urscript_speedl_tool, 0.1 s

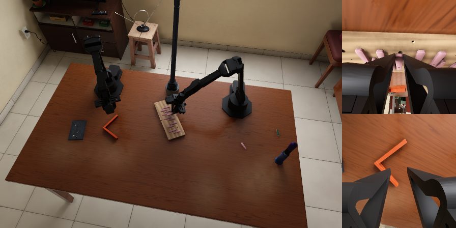R -386 1244 857, 1 100 -2, 94 0 33, 27. L 0 1356 911, -44 88 -15, 31 0 -95, 12. Camera 1395, -1 83 55, 100 1 0

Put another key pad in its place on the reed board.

speedl(in_tool([0.000, 0.000, 0.000, 0.00, 0.00, 0.00]), a=5) # right
rq_move(152) # right
speedl(in_tool([0.004, 0.006, 0.015, 0.05, 0.09, 0.09]), a=5) # left
rq_move(247) # left
